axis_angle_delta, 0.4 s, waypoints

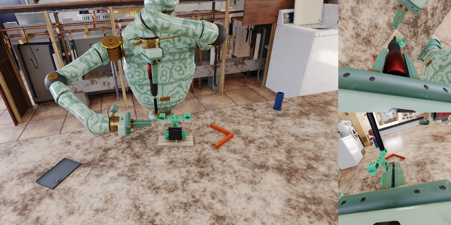R 464 -128 906, 8 99 -10, 100 -8 -1, 3. L 447 -89 1093, 0 0 -100, -98 -19 0, 36. Base. Camera 1249 -181 1392, -86 16 -49, 20 98 -5

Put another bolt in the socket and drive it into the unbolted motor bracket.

right position: 0.0 0.0 0.0; rotation: -0.88 -0.16 -0.44 0.1; gripper: 0.4
left position: 1.5 -1.5 -0.7; rotation: -0.61 -0.79 0.03 0.6; gripper: 0.0
base: 0.0 0.0 0.0
